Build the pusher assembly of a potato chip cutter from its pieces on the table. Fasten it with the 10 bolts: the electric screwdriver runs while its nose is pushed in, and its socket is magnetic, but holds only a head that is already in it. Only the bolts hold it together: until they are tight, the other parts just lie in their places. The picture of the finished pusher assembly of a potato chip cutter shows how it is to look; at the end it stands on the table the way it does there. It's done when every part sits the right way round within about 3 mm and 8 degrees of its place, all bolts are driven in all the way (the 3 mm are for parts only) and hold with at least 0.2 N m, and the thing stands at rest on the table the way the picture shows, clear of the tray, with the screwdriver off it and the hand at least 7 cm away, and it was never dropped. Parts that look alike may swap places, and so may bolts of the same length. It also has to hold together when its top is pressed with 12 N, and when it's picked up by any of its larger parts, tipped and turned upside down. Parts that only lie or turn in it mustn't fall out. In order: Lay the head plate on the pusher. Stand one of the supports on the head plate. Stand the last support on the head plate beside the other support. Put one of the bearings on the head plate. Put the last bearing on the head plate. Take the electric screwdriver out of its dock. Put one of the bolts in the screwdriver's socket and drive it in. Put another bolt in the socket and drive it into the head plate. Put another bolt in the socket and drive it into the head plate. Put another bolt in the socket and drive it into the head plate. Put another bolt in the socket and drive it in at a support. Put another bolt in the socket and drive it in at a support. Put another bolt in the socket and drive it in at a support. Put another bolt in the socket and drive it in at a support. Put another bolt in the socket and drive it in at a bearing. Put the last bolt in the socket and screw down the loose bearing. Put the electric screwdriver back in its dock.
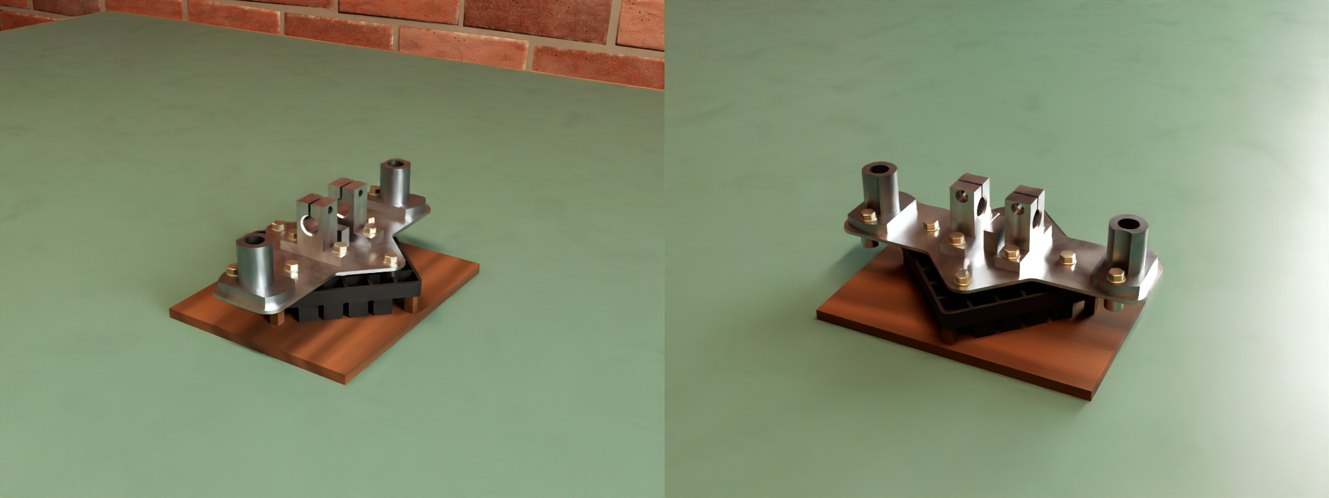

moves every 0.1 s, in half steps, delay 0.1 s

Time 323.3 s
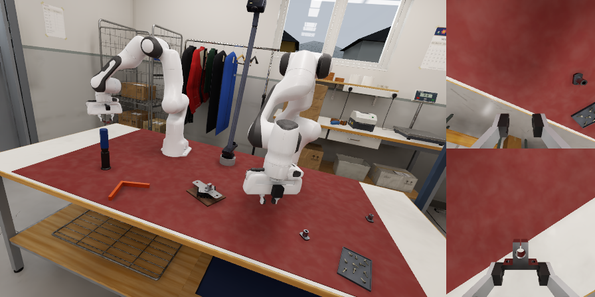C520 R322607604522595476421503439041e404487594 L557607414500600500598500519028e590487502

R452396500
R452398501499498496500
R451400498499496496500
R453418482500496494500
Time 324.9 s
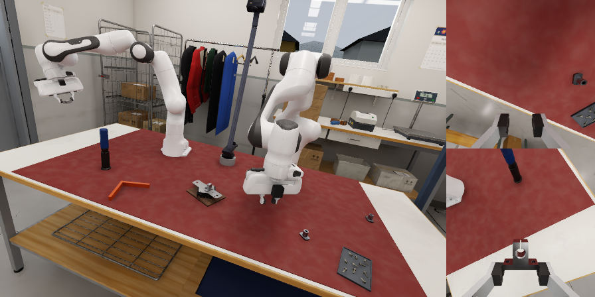C520 R298572548543589484431521431041e388497581 L557607414501600500598499519028e590487502

R536500396500496494500
R540500396500496494500
R541500398
R545502397498498494500
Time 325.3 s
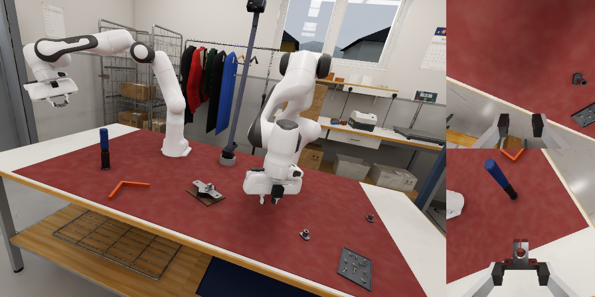C520 R306572526548587486434525429041e389497575 L556607414501600500598499519028e590487502

R549500398498498494500
R557502402500496494500
R565500408501496496500
R570500413499498496500
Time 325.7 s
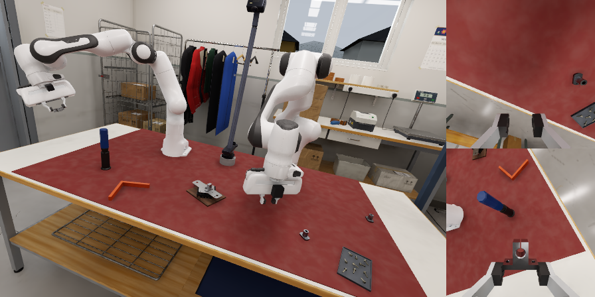C520 R317573505552585487436528428041e390498569 L557607414501600500598499519028e590487502

R573496414499498496500
R572496418500498494500
R573498420500496494500
R573500422500496494500
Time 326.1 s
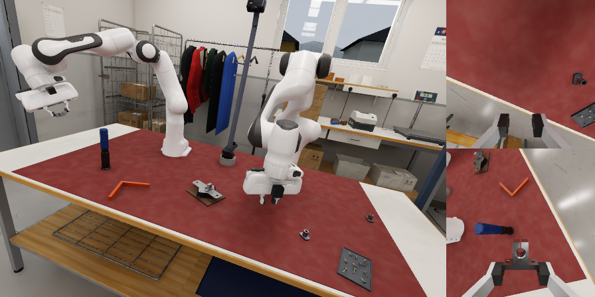C520 R331572489554583488438530427041e394496565 L556607414500600500598499519028e590487502

R576498419e510500485
R579498423499498496500
R583498428498498494500
R591498434498498494500
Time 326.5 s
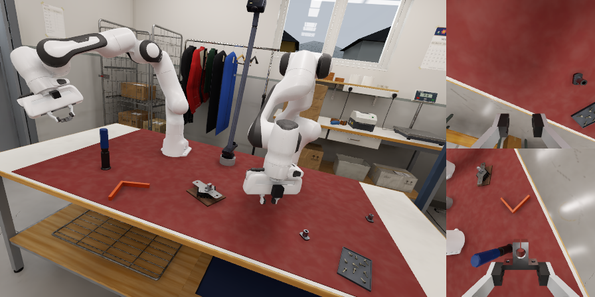C520 R347572473557581489441532426041e397496561 L557607414500600500598499519028e590487502

R593498439500498494500
R598498442500496494500
R598498444500496494500
R599496446498498494500
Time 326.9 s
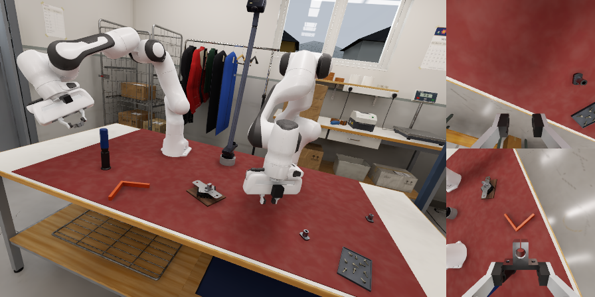C520 R370572458562578491444535425041e402495557 L556607414500600500598499519028e590487502

R599496446498498494500
R600498450498498494500
R604502457500496494500
R605504467500496494500
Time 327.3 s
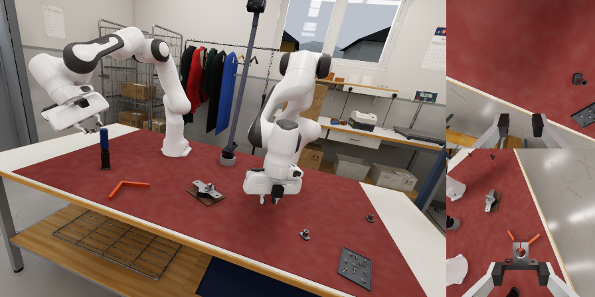C520 R389571448565576492447537424041e407494554 L557607414500600500598499519028e590487502

R609502474500496494500
R611500480500498492500
R611500482498498492500
R611502482498498492500
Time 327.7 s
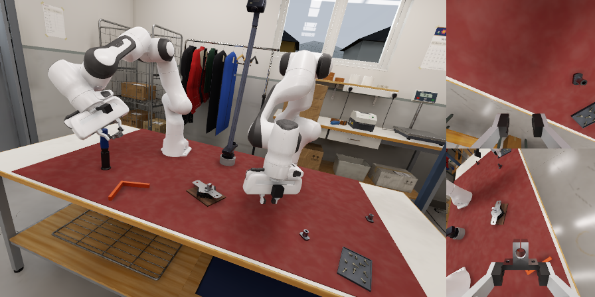C520 R415572442569572494451541423041e412492552 L557607414500600500598499519028e590487502

R611498482500496492500
R611498488500496492500
R613496494499496490500
R613498500499496490500 L497498503501500502500
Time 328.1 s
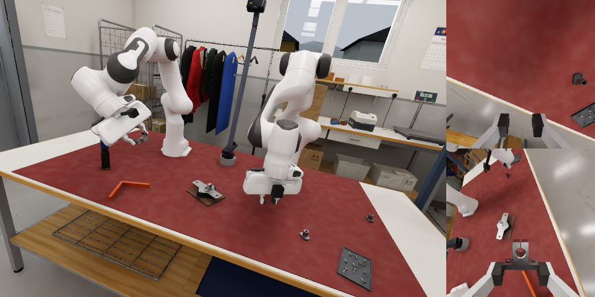C520 R436572439573568495455543421041e417491551 L556607414500600500598499519028e590487502

R612504505500494487500 L489496505504504505500
R607504510500494487500 L471490508510510512500
R603502518500496487500 L451484512514516521510
R589504518499496488500 L427474519519522530500
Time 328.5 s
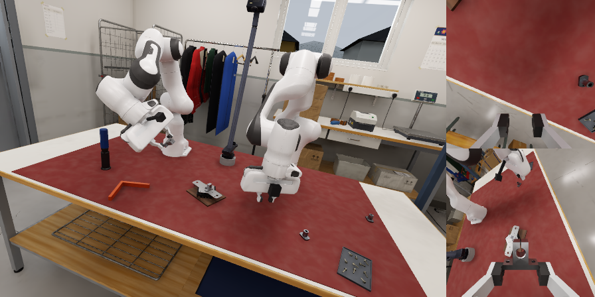C520 R460572441579562499462547420041e422490550 L554606415496600504599503516028e590487502

R568518518499496490500 L408468527523528537500
R541532517500498492500 L397464534525530543500e484506494
R524540518498498494500 L397462539524530547500
R513544515498498494500 L396460545521530550500
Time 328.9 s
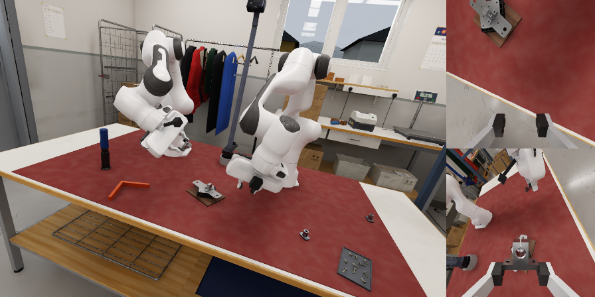C520 R475576445583556500468549419041e425490550 L533599421470592524595532497038e589488501

R511546516 L402460550520528553500
R509546516501500496500e481512485 L408460554518526555500
R509546516501500496500 L411462559516524556500
R511546516 L420470561513520550500
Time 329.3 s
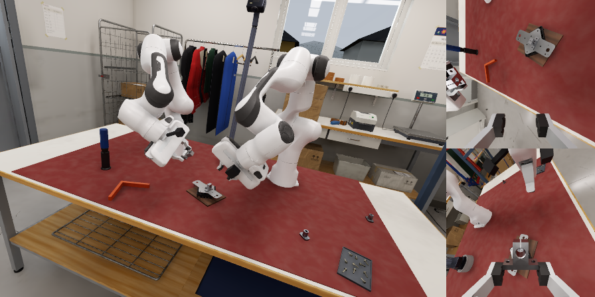C520 R477585448585553501470549418041e422492547 L515592430448575541577562486038e586489500

R519544515499498498500 L431480562510514543500
R524540510499498498500 L445496554508508529500
R529534508 L456510542505504517500
R530524504 L469516530502502508500
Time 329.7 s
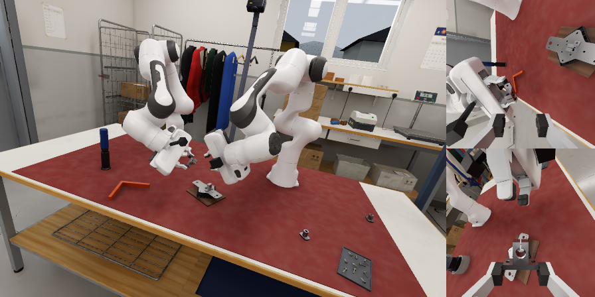C520 R482595451586551502472550418041e420496543 L498588443433552553552584483038e584490498

R523516501 L480514518
R513508500 L490506509
L497502503
hold
